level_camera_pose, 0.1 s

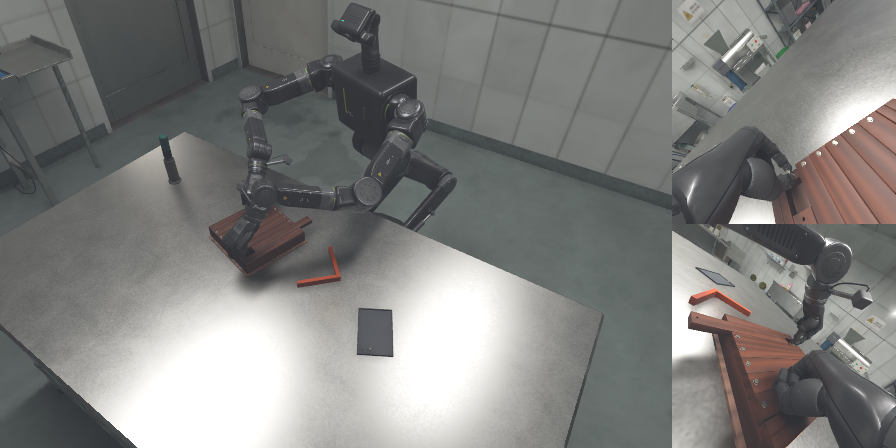R -253 1022 1148, -1 93 -36, -7 -36 -93, 0, tips 34 68 98, 21 43 63, 5 40 64, -10 38 59, -22 37 55. L -286 1002 942, 0 100 0, 75 0 66, 0, tips 15 -37 125, 17 -53 125, 7 -45 70, -10 -41 62, -22 -41 56. Base. Camera 1059, 0 68 73, 100 -1 0
R437756537499593464493464407000t500500500i500500500m500500500r500500500l500500500 L428750486500600500575500566000t500500500i500500500m500500500r500500500l500500500 B500500500

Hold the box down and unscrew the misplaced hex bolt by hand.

R436760538498594466493466406000t498489510i500499500r500500501 L428750485t501502499i499498500m500500499
